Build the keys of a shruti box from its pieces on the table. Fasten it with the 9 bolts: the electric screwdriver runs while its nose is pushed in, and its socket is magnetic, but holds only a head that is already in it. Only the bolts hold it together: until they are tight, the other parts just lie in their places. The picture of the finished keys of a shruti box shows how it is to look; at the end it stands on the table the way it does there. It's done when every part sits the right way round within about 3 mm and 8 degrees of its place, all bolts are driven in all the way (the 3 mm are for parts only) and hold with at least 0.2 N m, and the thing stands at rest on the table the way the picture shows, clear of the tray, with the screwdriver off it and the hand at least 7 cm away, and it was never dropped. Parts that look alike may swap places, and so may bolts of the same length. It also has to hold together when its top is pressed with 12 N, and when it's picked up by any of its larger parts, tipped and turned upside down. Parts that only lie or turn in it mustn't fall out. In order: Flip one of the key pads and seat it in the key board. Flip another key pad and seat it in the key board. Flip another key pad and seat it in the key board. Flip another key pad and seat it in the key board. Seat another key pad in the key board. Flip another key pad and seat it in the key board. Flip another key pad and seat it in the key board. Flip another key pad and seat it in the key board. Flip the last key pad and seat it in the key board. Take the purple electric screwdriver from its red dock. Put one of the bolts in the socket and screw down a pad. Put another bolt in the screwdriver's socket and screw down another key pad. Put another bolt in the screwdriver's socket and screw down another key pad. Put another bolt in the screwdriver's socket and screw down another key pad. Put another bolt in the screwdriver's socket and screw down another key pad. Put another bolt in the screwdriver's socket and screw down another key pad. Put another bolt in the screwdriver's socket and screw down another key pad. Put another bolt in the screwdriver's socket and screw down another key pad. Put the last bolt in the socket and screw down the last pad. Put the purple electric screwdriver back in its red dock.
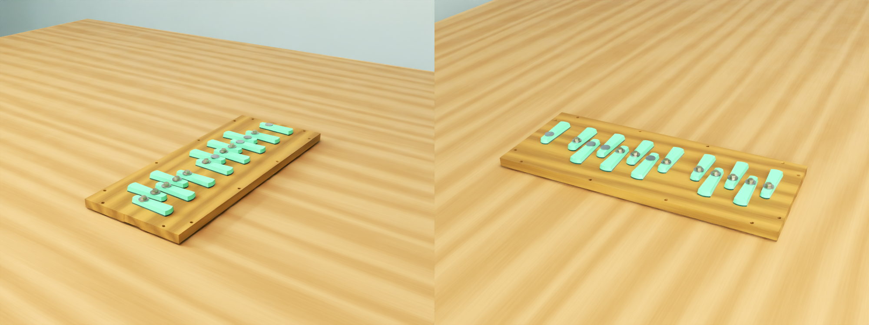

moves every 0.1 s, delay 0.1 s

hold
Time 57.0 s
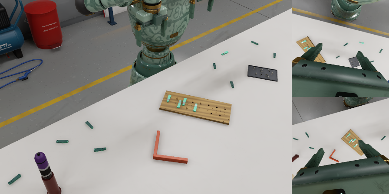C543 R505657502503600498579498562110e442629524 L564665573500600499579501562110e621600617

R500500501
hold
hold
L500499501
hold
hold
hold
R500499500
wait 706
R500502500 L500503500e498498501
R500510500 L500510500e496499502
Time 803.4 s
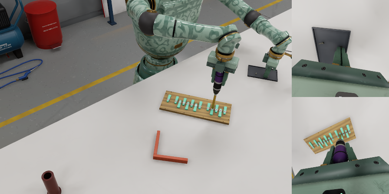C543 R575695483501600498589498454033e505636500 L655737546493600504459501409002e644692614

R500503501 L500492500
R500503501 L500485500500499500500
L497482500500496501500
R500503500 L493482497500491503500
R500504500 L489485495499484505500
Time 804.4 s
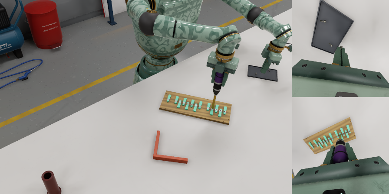C543 R575695483501600498589498454033e505636500 L646727542480598497504498400002e647687614

R500504501 L478497490502468512500
L479497490504468512500
L479497491505469513500
L480497491505469514500
L480497491506470515500
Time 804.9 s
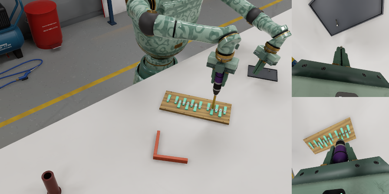C543 R575696483501600497589498454033e505636500 L633725536463592484563512423002e647689615

R500503500 L479497491507470516500
L479496490508471516500
R500504500 L479496490510472516500
L478496490511472517500
L479496490511472518500
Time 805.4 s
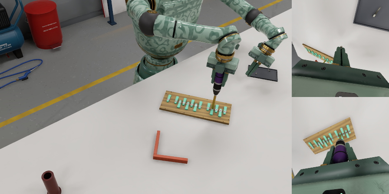C543 R575696483501600498589498454033e505637500 L621723531449582474585543469002e646690615

L480496491511473519500e495509501
L480496491512475519500
L479495490513476520500
L479496491514476520500
L480496491515477520500
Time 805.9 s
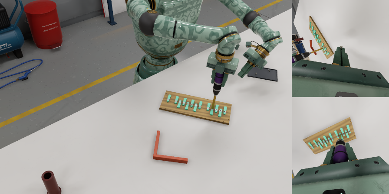C543 R575696483501600498589498454033e505636500 L610721525438569464567571521002e643694616

L481496492515478521500
L481496491516479522500
R500504500 L480495491517480522500
L480495490518481522500
L479496491518482523500
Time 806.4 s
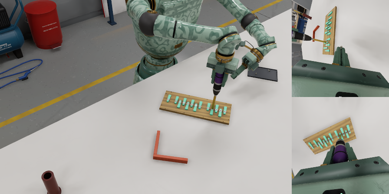C543 R575696483501600498589498454033e505637500 L601718521429556457526577559002e641697615

L480496491518483523500
L480496491519484523500
L480495491519485524500
L480496492520486524500
L481496492520487524500
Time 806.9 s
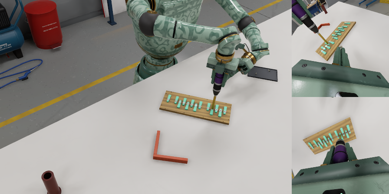C543 R575696483501600498589498454033e505637500 L590716515423540451475551582002e638700614

R500503501 L481496492519489524500
L484499493517491522500
L488502494514493517500
R500503500 L491503496509495512500
L495505498505497506500
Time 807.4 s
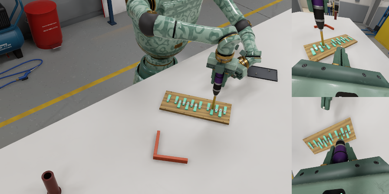C543 R575696483501600497589498455033e505637500 L581715511419524447446504584002e632705612

L498504500502499502500
hold
R500504500 L500500500
L500500500500500500500
hold
hold
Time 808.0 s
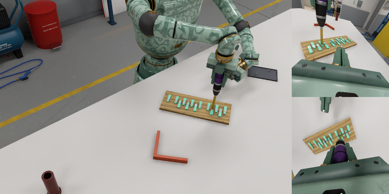C543 R575696483501600498589498454033e505637500 L581717510419523446445500583002e632705613

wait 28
R499503501
R499503502499500498500
R497502505497500497500
R495502508494500496500e483502497
R493502511491500495500
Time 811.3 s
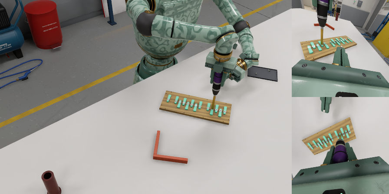C543 R573696485504600492589493455033e501637499 L581717510419523446445500583002e632705613

R491502514489500494500
R491502516488500493500
R491505516488500493500
R492504515489500493500
R493503512492500494500
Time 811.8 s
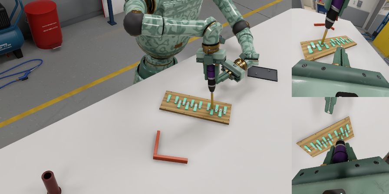C543 R569698492516594470586472459033e489636498 L580717510419523446445500583002e631705613

R495502509494500496500
R498501507497500498500
R499499504499500499500
R499497503
R498495503
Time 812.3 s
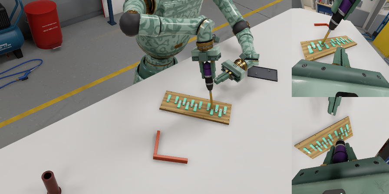C543 R567698495520591464585466460033e487636498 L581717510419523446445500583002e632705613

R499494503
R499495502
R499495502
R499495502
R499494502
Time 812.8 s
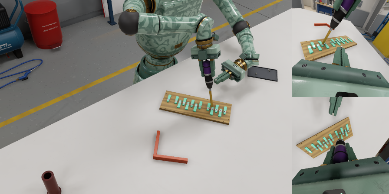C543 R567696496520591464585466460033e486635499 L581717510419523446445500583002e631705613

R500494502
R500494503
R502492504501500501500
R505486507504500502500
R509479511508501504500
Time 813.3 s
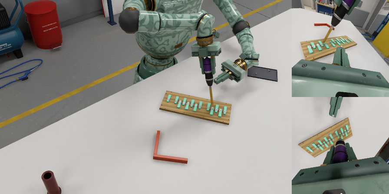C543 R568692498519593467586468459033e488632499 L581717510419523446445500583002e631705613

R514471516511501506500
R518466520513501508500
R520465521514502508500
R519468520513502507500
R515477517511501506500
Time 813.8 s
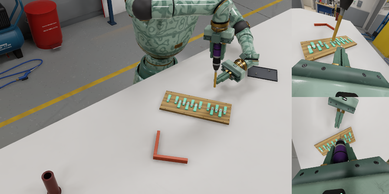C543 R576678506506599487587488452033e499623503 L581717510419523446445500583002e631705613

R511485513508500504500
R506493508505500502500
R502498504502500501500
hold
hold
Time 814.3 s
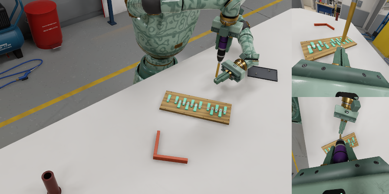C543 R580673511500600498587499451033e508619507 L581717510419523446445500583002e631705613

R500499500
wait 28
R499499501
R499501501
R500503502
R501505502
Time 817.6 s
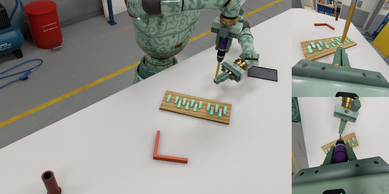C543 R580674511501600498587498451033e508619507 L581717510419523446445500583002e631705613

R501506502
R500505501
R499502501
R499501501
hold
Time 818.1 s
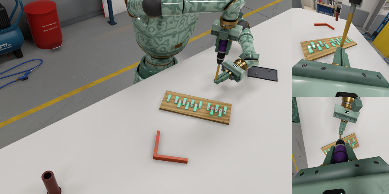C543 R580677512501600498587498451033e508621506 L581717510419523446445500583002e631705613

L500498500
R500500500500497500500
R500500501500491500500
R499500501500486500500
R499500501500484500500
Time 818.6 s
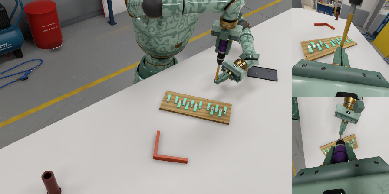C543 R580677511501600498591498459033e508621506 L581717510419523446445500583001e632705612

R499500500500484500500
R499499500500484500500
R500499501500484500500
R500499501500484500500
hold
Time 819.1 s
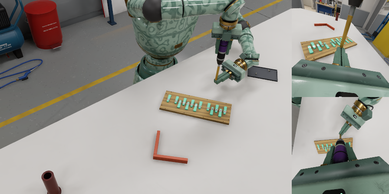C543 R580677511502600498600498491033e509625504 L581717510419523446445500583001e632705612

R500499501500501500500
R499499501500506500500
hold
R500500501500502500500
hold
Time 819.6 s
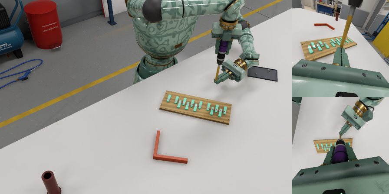C543 R580677511502600498599498487033e508625504 L581717510419523446445500583001e632705612

R500499501
hold
hold
hold
hold
hold
L499499501
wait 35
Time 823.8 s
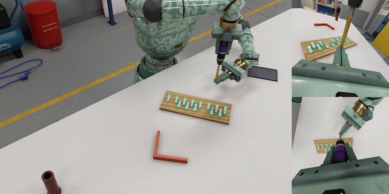C543 R580677511502600498599498487033e509625504 L581717510419523446445500583001e632705613

hold
hold
hold
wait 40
L500499501500500500515
L500500501500500500509
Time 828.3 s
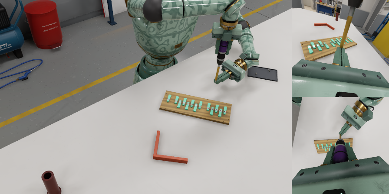C543 R580677511502600498599498487033e509625504 L581717510419523446445500583001e632705613

hold
R499497501 L501499501
R499493500 L503498503
R499490498 L509498507501500498500
R499489495 L516499511504500496500
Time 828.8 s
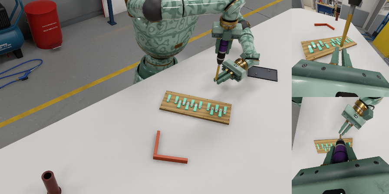C543 R580676511502600498599498487033e508624505 L582716512419524446445500583010e633705614

R499494486 L525500517509499492503
R498500475 L533503522514499487500
R497508464499500501500 L540506526519498481495
R497514456 L544507528522497478500
R498519456 L548507530524496476500e527457506
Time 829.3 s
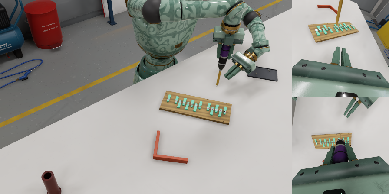C543 R579678496501600498599499487033e509628503 L600719523432557455441492580007e649689621

R499521460 L549507531524496474500
R499519470 L546506530522495475500
R499515482 L540503526519495478500e512461499
R499511489 L535502523517496480500e510444494
R499508494 L534502523516496481500e506425489
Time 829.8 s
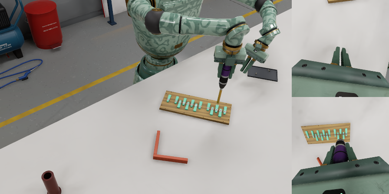C543 R579687482501600498599499487033e511635501 L621722536462589476431490571007e656673622

R499506498 L537502524515495480500e497418485
R499504501 L538502525515494480500e486426481
L536504523514494481500e478440477
L531507520512495482500e475456475
L522511514509497487500e481477479
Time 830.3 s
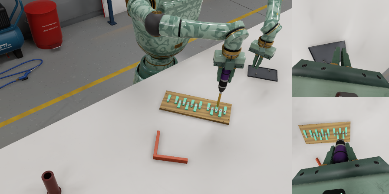C543 R579690481501600498599498487033e511637501 L640725549496600499422497562007e653637614

L512513507505499493500
L505512503
L500506501
R499498502 L498503502500500499500
hold
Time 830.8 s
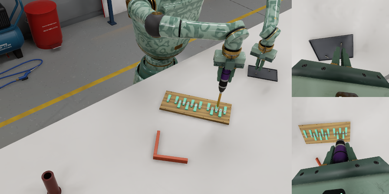C543 R579690481501600497599498487033e510638500 L645730552505600506420501561007e648632608

hold
hold
hold
hold
hold
hold
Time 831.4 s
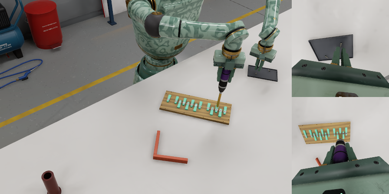C543 R579690481501600498599498487033e510638500 L645731552506600506420501561007e648632608

hold
hold
hold
hold
hold
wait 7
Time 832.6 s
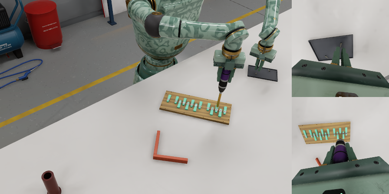C543 R579690481501600498599498487033e510638500 L645731552506600506420501561007e648632608

hold
hold
hold
hold
hold
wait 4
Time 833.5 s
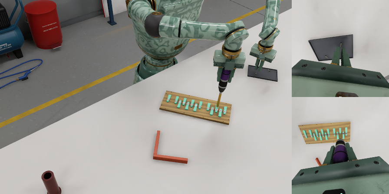C543 R579690481501600498599498487033e510638500 L645731552506600506420501561007e648632608

hold
hold
hold
hold
hold
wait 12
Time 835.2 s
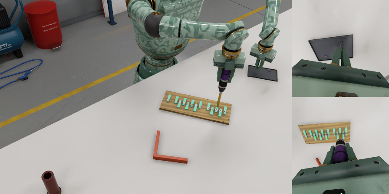C543 R579690481501600498599498487033e510638500 L645731552506600506420501561007e648632608

hold
hold
hold
hold
hold
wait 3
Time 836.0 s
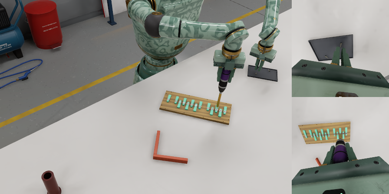C543 R579690481501600498599498487033e510638500 L645731552506600506420501561007e648632608

hold
hold
hold
hold
hold
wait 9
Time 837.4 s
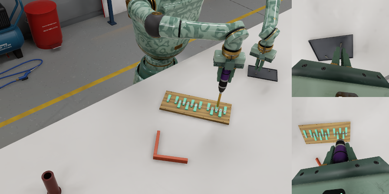C543 R579690481501600498599498487033e510638500 L645731552506600506420501561007e648632608

hold
hold
hold
hold
hold
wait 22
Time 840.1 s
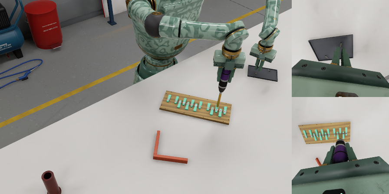C543 R579690481501600498599498487033e510638500 L645731552506600506420501561007e648632608

R499499501 L500501501e498499497
R499500501 L499503501
R499501500 L499506501
R500502500 L500509501
R500502501 L500510501
